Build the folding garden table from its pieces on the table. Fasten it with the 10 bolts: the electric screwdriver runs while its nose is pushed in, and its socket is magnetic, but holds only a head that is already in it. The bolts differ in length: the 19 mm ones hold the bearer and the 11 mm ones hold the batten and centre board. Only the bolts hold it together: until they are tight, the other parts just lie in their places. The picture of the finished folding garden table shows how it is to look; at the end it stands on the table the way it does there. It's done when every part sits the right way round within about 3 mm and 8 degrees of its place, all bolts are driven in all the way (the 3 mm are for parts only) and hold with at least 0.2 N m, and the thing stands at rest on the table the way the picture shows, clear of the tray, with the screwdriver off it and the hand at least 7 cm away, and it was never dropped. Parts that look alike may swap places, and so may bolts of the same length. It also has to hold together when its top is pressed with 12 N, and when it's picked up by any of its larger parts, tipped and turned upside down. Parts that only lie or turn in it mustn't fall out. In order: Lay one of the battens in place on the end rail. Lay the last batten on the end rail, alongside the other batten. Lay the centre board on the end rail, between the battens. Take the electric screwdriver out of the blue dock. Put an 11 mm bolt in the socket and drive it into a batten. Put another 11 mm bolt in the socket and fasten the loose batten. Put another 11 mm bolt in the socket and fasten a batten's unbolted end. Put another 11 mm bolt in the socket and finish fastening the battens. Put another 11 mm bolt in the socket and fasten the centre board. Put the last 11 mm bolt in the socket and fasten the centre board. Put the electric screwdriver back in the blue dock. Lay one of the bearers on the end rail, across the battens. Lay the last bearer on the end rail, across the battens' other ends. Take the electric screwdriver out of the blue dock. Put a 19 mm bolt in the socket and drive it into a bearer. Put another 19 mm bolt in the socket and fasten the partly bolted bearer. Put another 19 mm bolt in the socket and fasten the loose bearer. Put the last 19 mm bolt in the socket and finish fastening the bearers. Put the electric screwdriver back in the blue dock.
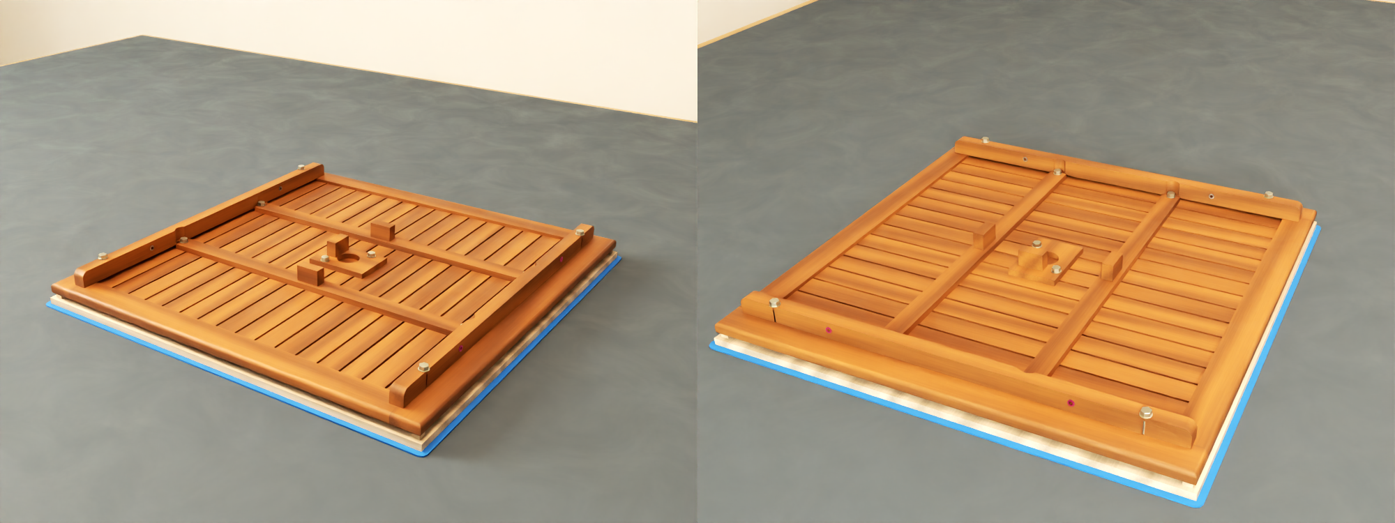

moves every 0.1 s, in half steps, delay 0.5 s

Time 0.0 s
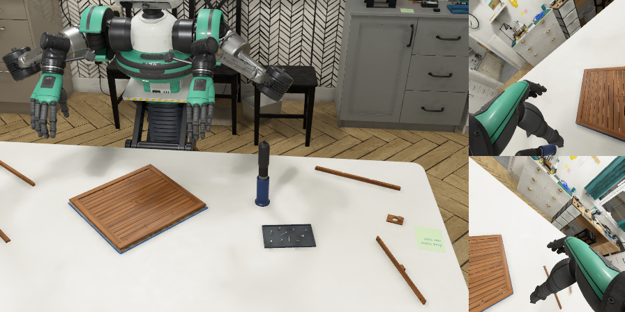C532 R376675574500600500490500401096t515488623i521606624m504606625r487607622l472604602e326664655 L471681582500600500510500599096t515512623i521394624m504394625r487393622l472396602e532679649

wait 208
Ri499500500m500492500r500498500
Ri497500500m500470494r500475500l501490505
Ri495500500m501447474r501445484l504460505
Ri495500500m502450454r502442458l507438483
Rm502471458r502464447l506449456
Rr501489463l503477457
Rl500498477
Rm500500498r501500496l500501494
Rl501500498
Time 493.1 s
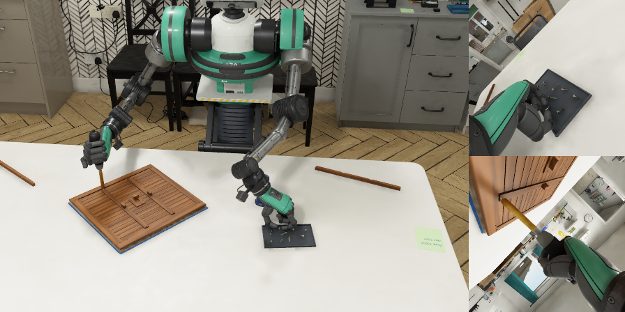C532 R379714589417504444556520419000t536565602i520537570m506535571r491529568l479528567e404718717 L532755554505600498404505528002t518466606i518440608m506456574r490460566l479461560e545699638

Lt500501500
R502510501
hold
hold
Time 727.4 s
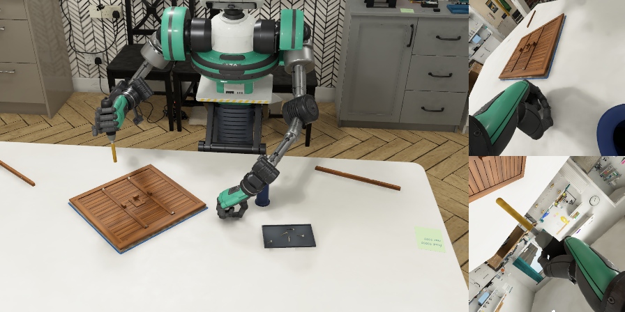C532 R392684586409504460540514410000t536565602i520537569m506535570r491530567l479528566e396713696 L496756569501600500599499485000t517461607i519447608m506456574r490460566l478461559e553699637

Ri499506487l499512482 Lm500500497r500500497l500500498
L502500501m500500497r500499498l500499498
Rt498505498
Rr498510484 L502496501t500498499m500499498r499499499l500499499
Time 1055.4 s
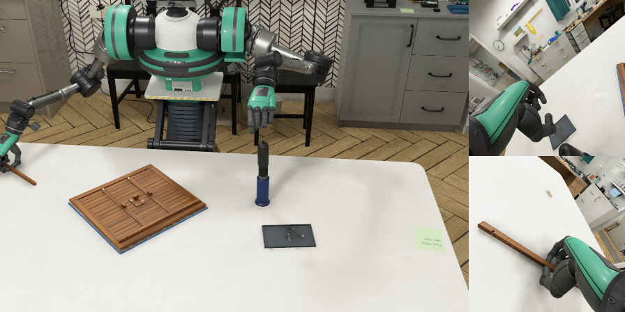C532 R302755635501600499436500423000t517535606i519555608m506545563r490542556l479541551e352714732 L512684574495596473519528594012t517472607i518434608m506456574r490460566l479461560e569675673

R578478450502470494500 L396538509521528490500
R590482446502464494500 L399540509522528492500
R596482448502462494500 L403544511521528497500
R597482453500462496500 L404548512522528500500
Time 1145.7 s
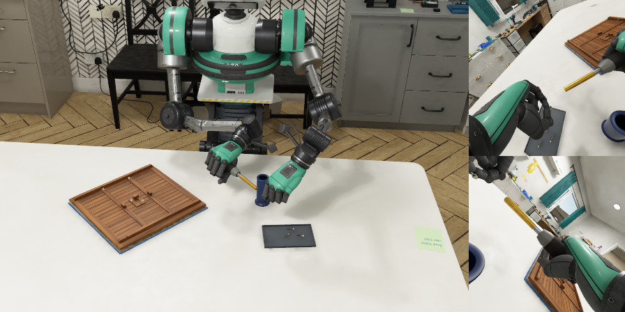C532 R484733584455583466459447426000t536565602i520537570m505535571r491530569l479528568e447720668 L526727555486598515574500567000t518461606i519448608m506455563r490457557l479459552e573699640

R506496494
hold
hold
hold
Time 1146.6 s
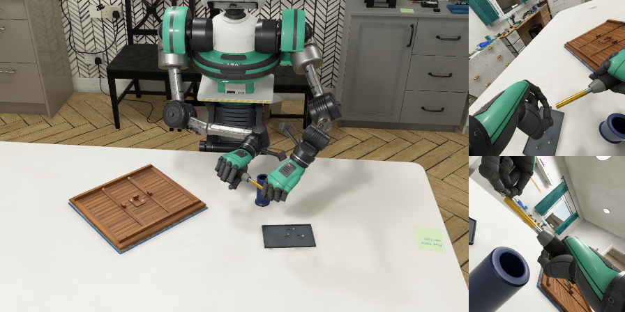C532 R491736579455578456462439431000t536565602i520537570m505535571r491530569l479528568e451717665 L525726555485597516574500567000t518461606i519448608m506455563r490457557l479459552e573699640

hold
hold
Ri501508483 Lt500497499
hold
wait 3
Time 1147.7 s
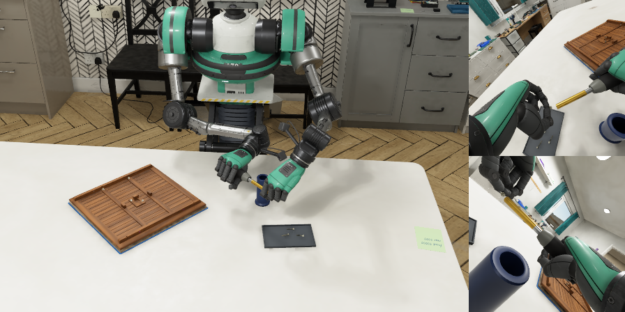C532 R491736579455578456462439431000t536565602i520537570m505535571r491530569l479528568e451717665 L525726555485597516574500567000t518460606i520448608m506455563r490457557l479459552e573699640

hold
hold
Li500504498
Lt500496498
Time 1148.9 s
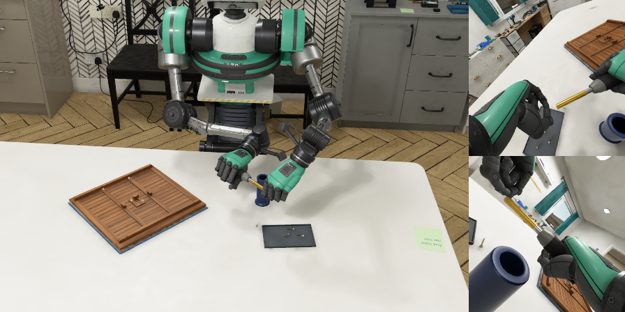C532 R491736579455578456462439431000t536565602i520537570m505535571r491530569l479528568e451717665 L525726555485597516574500567000t518460606i519449607m506455563r490457557l479459552e573699640

hold
hold
Rt498506497
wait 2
R498496499498500503500r498512477
R497494498494500506500e493492488
R493492496490498512500
R491488492486498517500
R492486490483498522500
R492484490480498523500i499508484
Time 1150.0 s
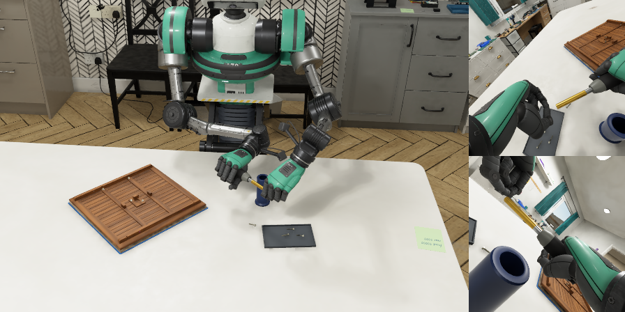C532 R491736579455578456462439431000t536565602i520537570m505535571r491530569l479528568e451717665 L525726555485597516574500567000t518459606i519449607m506455563r490457557l479459552e573699640

R491486492480496523500
R491486492483496520500
R494488494487498516500
R497490498491498511500
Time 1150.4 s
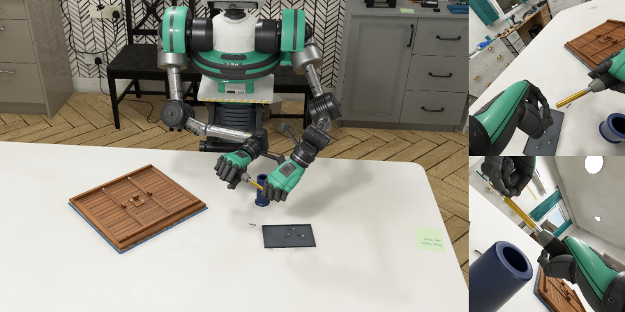C532 R490735578449571451468432435000t536565602i520537570m505535571r491530569l479528568e449715663 L525726555485597516574500567000t518459606i519449607m506455563r490457557l479459552e573699640

R500494500
R500496500499500502500i500508483
hold
Rt497507496m500509483
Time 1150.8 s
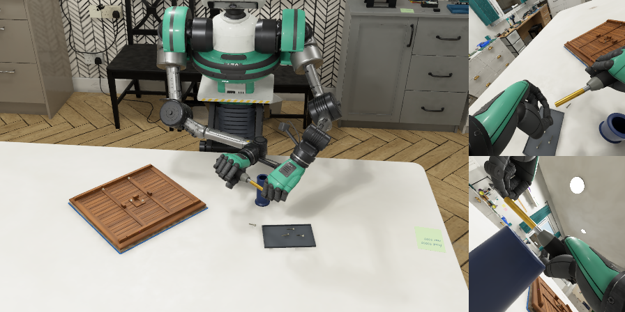C532 R488731575440553441482418445000t536565602i520537570m505535571r491530569l479528568e448714661 L525726555485597516574500567000t518459606i519449607m506455563r490457557l479459552e573699640

hold
hold
hold
hold
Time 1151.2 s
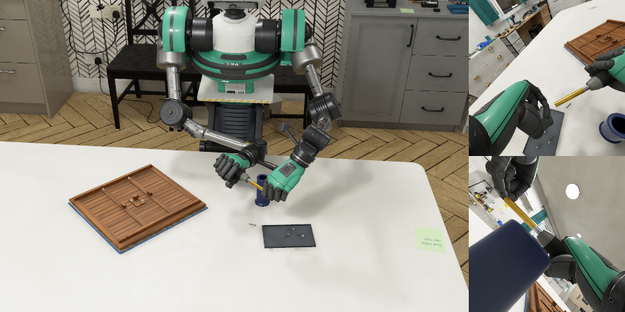C532 R487730575438549439486416448000t536565602i520537570m505535571r491530569l479528568e448714661 L525726555485597516574500567000t518459606i519449607m506455563r490457557l479459552e573699640

hold
Rt498507495r499512477
hold
Rl497512476
hold
Rt498506496i501508483
hold
hold
Rl498512476
hold
hold
Rr498512477
hold
Ri500508483
Rm500509482
hold
hold
Rt498505497
hold
hold
hold
hold
hold
hold
hold
hold
hold
hold
hold
hold
Ri499508483
hold
hold
hold
Rm499509482
Ri500508483
hold
hold
hold
Rt497506497
hold
hold
hold
Rr499512477
hold
hold
Rm500509483
hold
hold
hold
hold
hold
hold
Ri501508483
Rt498506497
hold
Rt498506496
Rr498512477
hold
hold
Ri500508483
hold
hold
hold
Rm500509482
hold
hold
hold
hold
hold
hold
hold
hold
hold
hold
hold
hold
Rr499512477
hold
hold
hold
hold
hold
hold
hold
hold
Rr498512477
hold
hold
hold
hold
hold
hold
hold
Ri499508483
hold
hold
Ri500508483
hold
hold
hold
hold
hold
hold
hold
Rr499512477
hold
hold
Rm499509483
hold
hold
hold
hold
hold
hold
hold
Ri501508483r498512477
hold
Rm500509483
Rt498506497
hold
Ri500508483
Rt498506496
hold
hold
hold
hold
hold
hold
hold
hold
Rr499512477
hold
Rm500509482
hold
hold
hold
hold
hold
hold
Rr498512477
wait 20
Rt497506497i499508483
hold
hold
Ri500508483r499512477
hold
hold
hold
R499498502t498507496
R497498505 Lt500498498i500501499m500500502r500501502l500500501
R492498509 L503500499t500503500i499495500m500499504r500501504l500500503
R484490518 L504500498t500507501i499490500m500501509r500502508l501502506
R478478524m499509483 L505500496498498499500t500502501i500496501l501502506
R480458520 L498504499495494497500t500504500i500496501m500501505r500501505l500501504
R485440512503500499500e469490489 L489512502493490493500m500500502
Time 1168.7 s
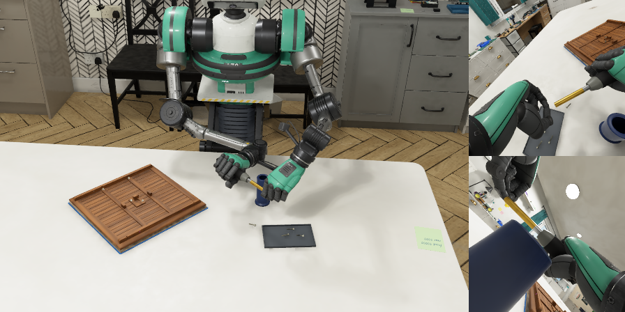C532 R487730575438549439486416448000t536565602i520537570m506535571r491529569l479528568e448714661 L525726555485597516574500567000t518459606i519449607m506455563r490457557l479459552e573699640

R484426511511500502500 L476524508489486491500t500502500i499498500m500500502l500500501
R475424513520500506500t498507495 L465534513483480489500
R463422517528498508500r498512477 L456548517482480488500
R456422519531498511500i501508483 L456556517483482489500
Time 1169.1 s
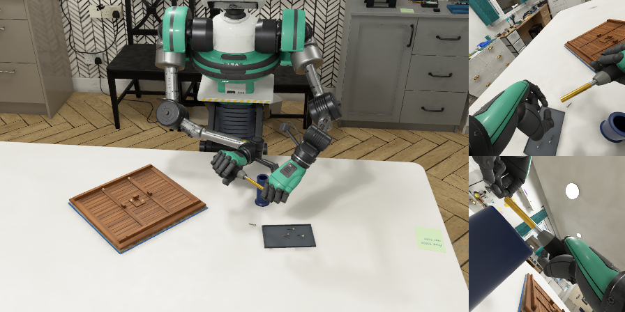C532 R485728578438549439486416447000t536565602i520537570m505535571r491529569l479528568e443715662 L526727554485598516574500568000t518464607i519442607m506456571r490460564l479461557e573698640

R454422523536498511500e472498506 L460558514488486492500
R453424524537498512500m500509483l497512477e489510514 L469552511492488495500
R452426526536498514500e495508511 L478540508493494496500
R450428525535498516500e501504503 L487526506497496498500
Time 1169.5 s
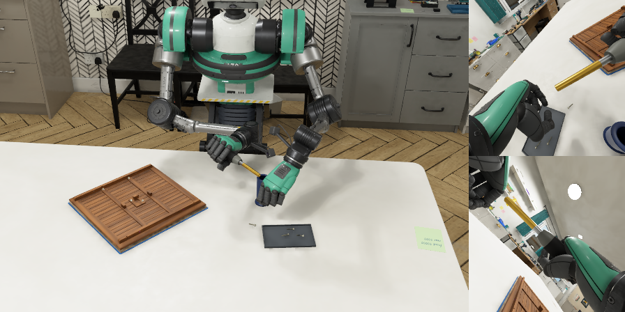C532 R481716581437552442488420442000t536565602i520537570m505535571r491529569l479528568e437713660 L522731555490599508567501575002t518466607i518440608m506456574r490460566l479461559e574704644

R451430528535498516500i500508483 L494510501498498499500
R452434531535498516500
R451436532535498516500t497506496l498512476
R448442533536500518500e512492489
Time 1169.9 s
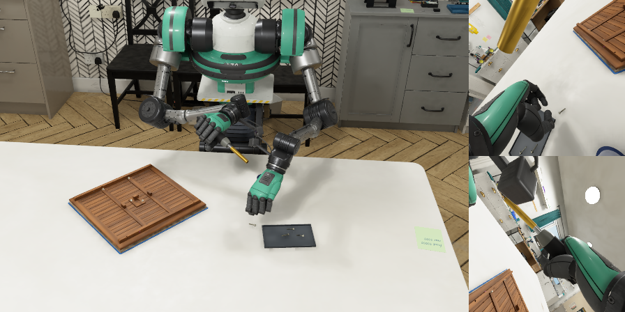C532 R473703585434558452494433426000t536566602i520537570m505535571r491529569l479528568e430712661 L515741557495600499559504581002t518466607i518440608m506456574r490460566l479461559e572710650

R444450535536500518500e541516507
R440460537536502518500e559530519 L501500503
R431474536532502521500e541528522
R424484529530500524500r499512477e509520520
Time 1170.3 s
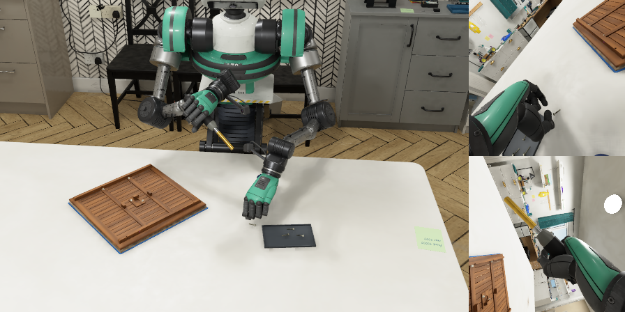C532 R462689590428561466502452412000t536566602i520537570m505535571r491529569l479528568e429711660 L513746558497600496557505582002t518466607i518440608m506456574r490460566l479461559e571712651

R414498516526496526500t498505497
R408508502523494527500
R405518489518488528500e449524553
R407522478512482529500
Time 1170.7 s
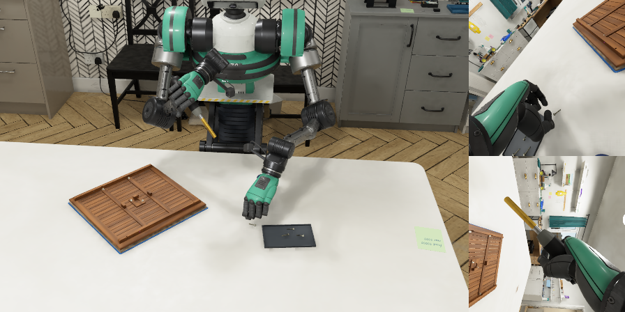C532 R449677599420557481508479403000t536566601i520537570m505535571r491529569l479528568e435712660 L513746558497600496557505582002t518466607i518440608m506456574r490460566l479461559e571711651

R410524473509480530500e438522570
R414522471508478529500
R418520468506476528500t498505498
R422516466504474527500
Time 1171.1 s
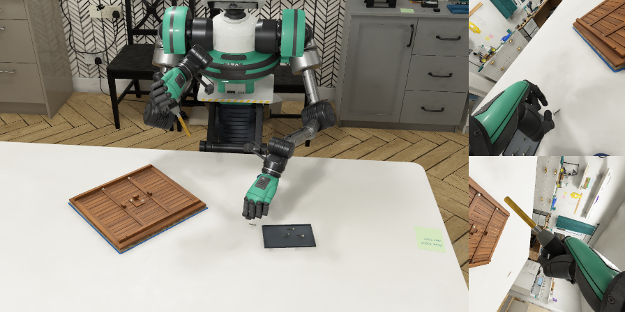C532 R435675603412547489511497401000t536566601i520537570m505535571r491529569l479528568e431716665 L513746558497600496557505582002t518466607i518440608m506456574r490460566l479461559e571712651

R425516468504474527500 L500498500
R430514469505476525500r498512477
R444512476504480519500
R461508482501486513500
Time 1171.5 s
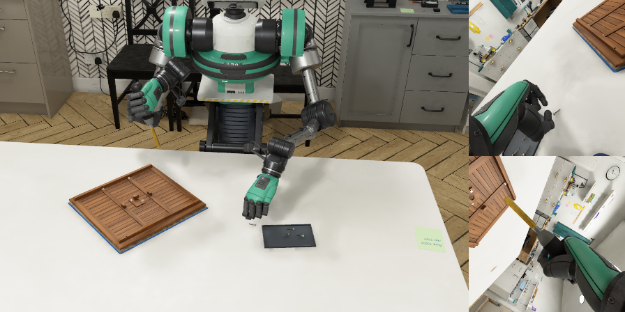C532 R416679598406529482521510403000t536566601i520537570m505535571r491529569l479528568e419719677 L513746558497600496557505582002t518466607i518440608m506456574r490460566l479461559e571712651

R480504490501492506500
Rt497506496
Rm500509482
hold
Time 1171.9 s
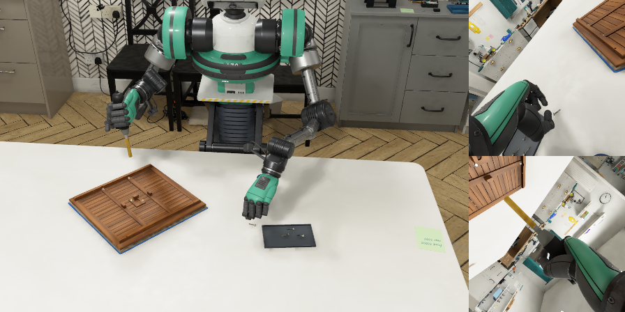C532 R398683590407510466536520409000t536565602i520537570m505535570r491529569l479528568e405716690 L513746558497600496557505582002t518466607i518440608m506456574r490460566l479461559e571712651

Rl499512476
hold
hold
hold
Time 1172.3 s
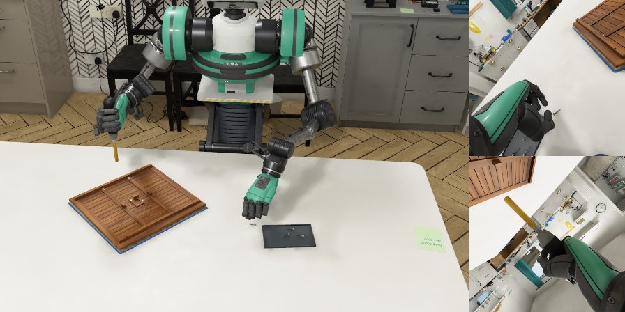C532 R393684587408504460540524411000t536565602i520537570m505535570r491529569l479528568e400714694 L513746558497600496557505582002t518466607i518440608m506456574r490460566l479461559e571712651

Rl498512476
hold
hold
hold
hold
Rt498506497
hold
Rm500509483
hold
hold
hold
hold
Rt498506496
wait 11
Rt497506496
L502500501
L502504501
L502512501
Rl498512477 L500522500
L500528500
L502528501
L501526503
L499520502
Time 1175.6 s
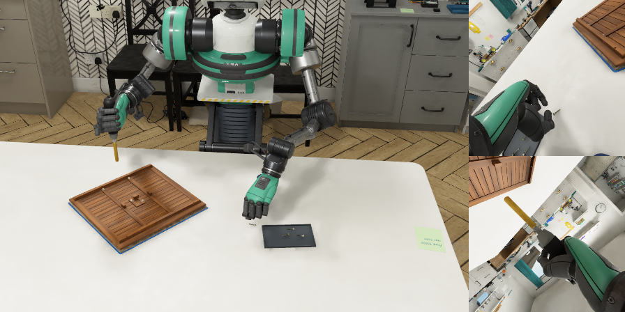C532 R393684587409504460540524411000t536566601i520537570m506535570r491529569l479528568e400714694 L513746558497600496557505582002t518466607i518440608m506456574r490460566l479461559e571712651

L500516500
Rt498505497 L500512500
L500510500
Rr499512478 L500508500
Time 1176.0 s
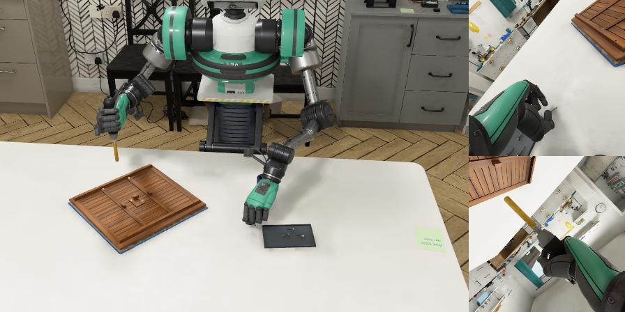C532 R393684587409504460540524412000t536566601i520537570m506535570r491529569l479528568e400714694 L513751558497600496557505582002t518466607i518440608m506456574r490460566l479461559e570712652

L500504500
L500504500
hold
hold
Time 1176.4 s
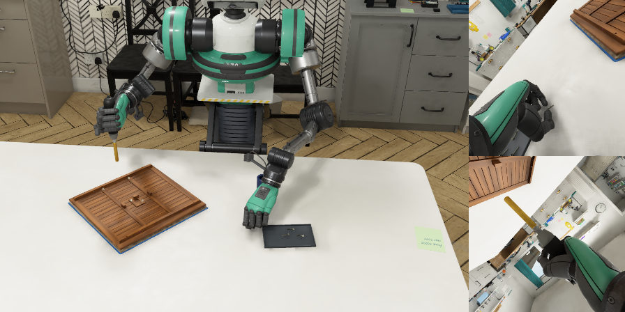C532 R393684587409504460540524411000t536566601i520537570m506535570r491529569l479528568e400714694 L513755558497600496557505582002t518466607i518440608m506456574r490460566l479461559e570713652

Ri499508483
hold
hold
Ri500508483 Lt499500501
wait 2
Lt500496500i501504500
Li500505500
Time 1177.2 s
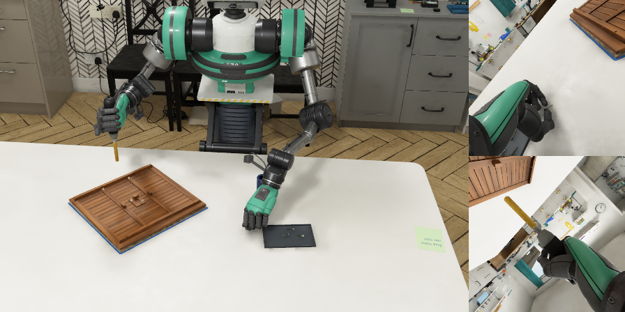C532 R393684587409504460540524411000t536565601i519537570m506535570r491529569l479528568e400714694 L513756558497600496557505582002t518466606i518440608m506456574r490460566l479461559e569713652

Li500505500
Ri501508483r498512477 L500502500t500498500i500505500
Li500505500
L502502501t500498500
Lt500501500i500501500
Lt500499499i500502499m500500499r500500499l500500499
Lt501497498i501503498m500500497r500500497l500500497
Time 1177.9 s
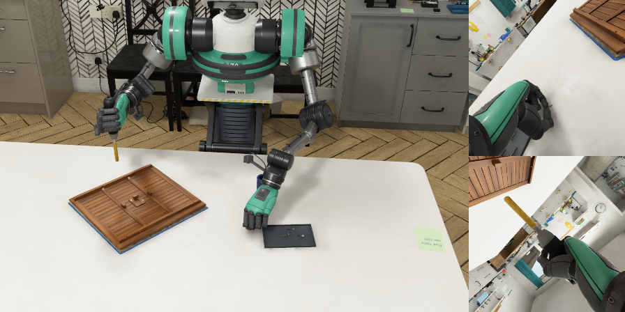C532 R393684587409504460540524411000t536566601i519537570m506535570r491529569l479528568e400714694 L513756558497600496557505582000t517462606i519445608m506456574r490460566l479461559e569713652

hold
Lm500500497r500500497l501500497
Li500503499m500500497r500500497l501499498
Lm500500497l500499498
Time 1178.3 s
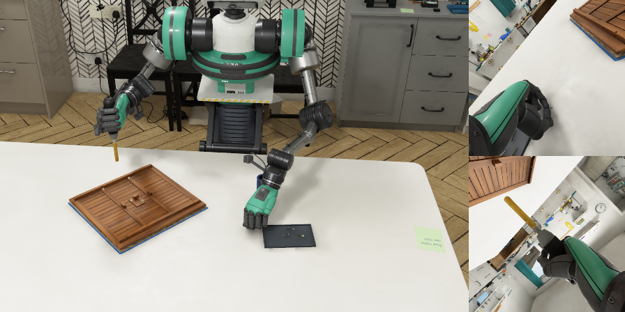C532 R393684587409504460540524411000t536565601i520537570m506535570r491529569l479528568e400714694 L513756558497600496557505582000t517461606i519448608m506456574r490460566l479461559e569713652

Lm500500497r500500497l500500498
Lm500500497r500499498l500499498
Lm500500497r500499498
hold
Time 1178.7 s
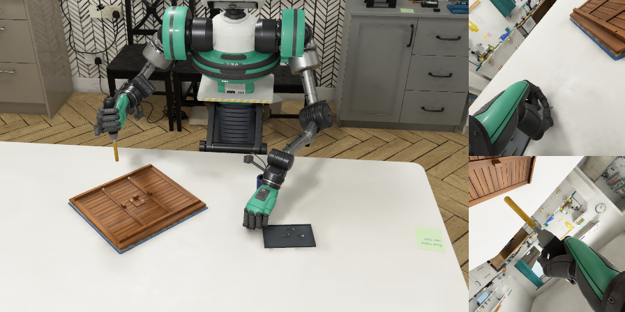C532 R393684587409504460540524411000t536565601i520537570m506535570r491529569l479528568e400714694 L513756558497600496557505582000t518461605i520448607m506456571r490460562l479461556e569713652

L501500503r500499499
Ri500508483 L501498503
L502494501m500499500
Rt497506497 L500488500t500497499
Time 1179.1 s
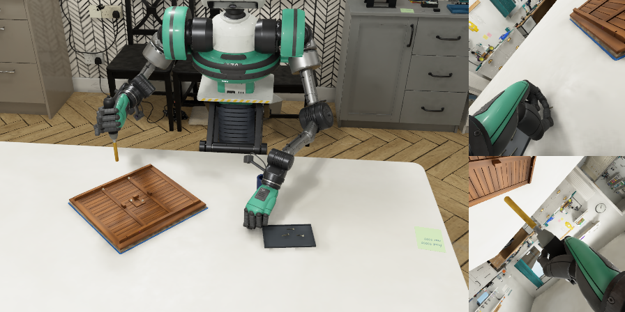C532 R393684587409504460540524411000t536565601i520537570m506535570r491529569l479528568e400714694 L513756558497600496557505582000t518461605i519448607m507456567r490460559l479460554e569713652

L500484500t500496499i501503498m500499499r500499499l500500499
Rl498512476 L500482500
L500480500m500500499
Rl499512476 L500480500i500504498r499500499
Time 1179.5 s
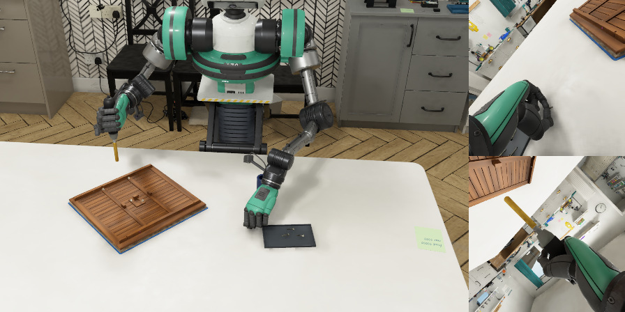C532 R393684587409504460540524412000t536565601i520537570m506535570r491529569l479528568e400714694 L513756558497600496557505582000t518461606i519449607m507456565r490458558l479459553e569713653

Rl498512476 L502486501m500500499
L502492501
hold
hold
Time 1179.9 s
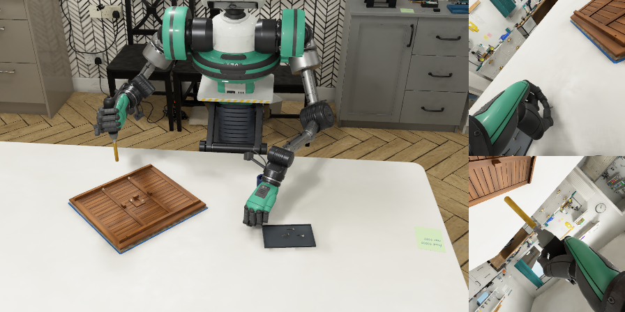C532 R393684587409504460540524411000t536565602i520537570m506535570r491529569l479528568e400714694 L513753558497600496557505582000t518461606i520448608m507455565r490458558l479459552e570713652

L500498500
hold
Rr498512478
hold
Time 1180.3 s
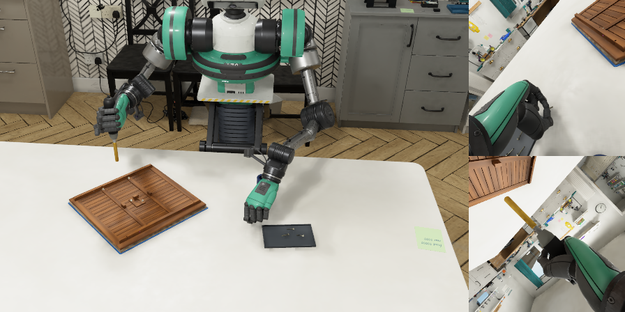C532 R393684587409504460540524411000t536565602i520537570m506535570r491529569l479528568e400714694 L513751558497600496557505582000t518461606i519448608m507455563r489458557l478459552e570712652

hold
Rt498506497
hold
hold
Rm499509482
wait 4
Rt497506496r499512478
hold
hold
Rt498506496
Rm500509483
hold
hold
Li501504497
hold
hold
hold
Rl499512476
hold
hold
hold
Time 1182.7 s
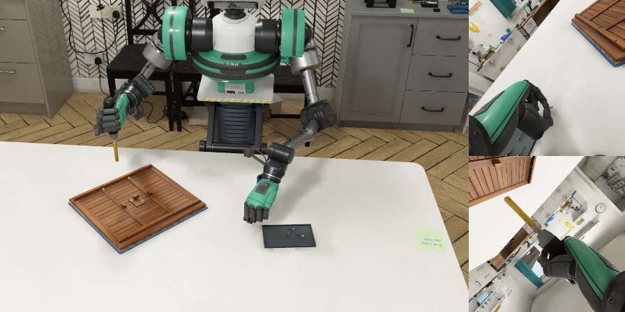C532 R393684587409504460540524411000t536565602i520537570m505535570r491529569l479528568e400714694 L513750558497600496557505582000t518461606i519448608m507455563r489458557l478459552e570712652

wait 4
Rl498512476 L502498501
Rr498512478 L502494501
Rt497506497m500509483 L503488499500498500500
L504484500503496499500
L510484499504494500500
L513484499506490499500
L518484498507488500500
L519486496509486501500
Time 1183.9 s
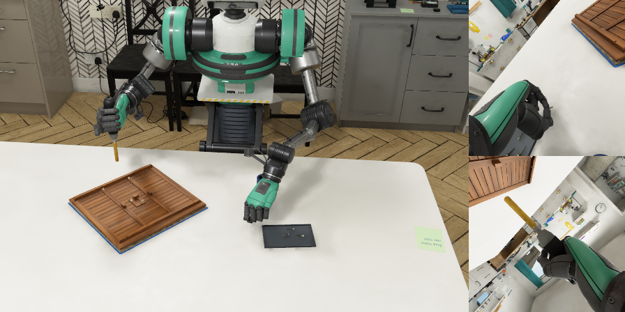C532 R393684587409504460540524411000t536565602i520537570m505535570r491529569l479528568e400714694 L513750558497600496557505582000t518461606i519448608m507455563r489458557l478459552e570712652

L523490494510484499500
L522492495510484499500
Rl498512477 L522494495510484499500
L522494495510482499500
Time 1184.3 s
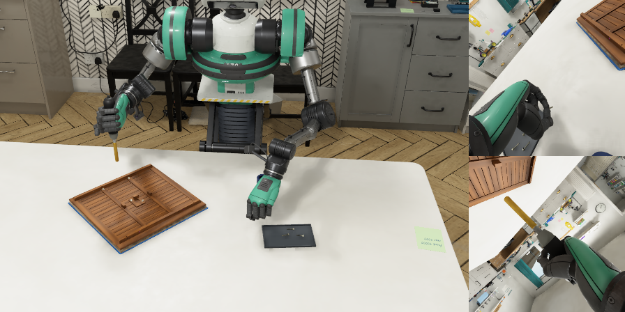C532 R393684587409504460540524411000t536565602i520537570m505535570r491529569l479528568e400714694 L515747558497600499553502585000t518461606i519448608m507455563r489458557l478459552e571712651

L520494494508482498500
L520494494508482498500
L519496496507484500500
Rt498506496 L519496496507482500500
